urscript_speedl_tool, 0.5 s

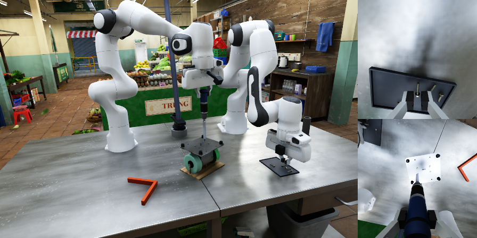R 97 200 951, 1 100 0, -84 1 -54, 31. L 451 509 902, 0 100 0, 49 0 -87, 11. Camera 541, -1 31 95, 100 5 0

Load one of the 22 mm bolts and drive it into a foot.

speedl(in_tool([0.000, 0.005, 0.008, 0.00, 0.00, 0.00]), a=5) # right
rq_move(255) # right
speedl(in_tool([0.002, 0.001, 0.014, 0.00, 0.00, 0.00]), a=5) # left
rq_move(220) # left
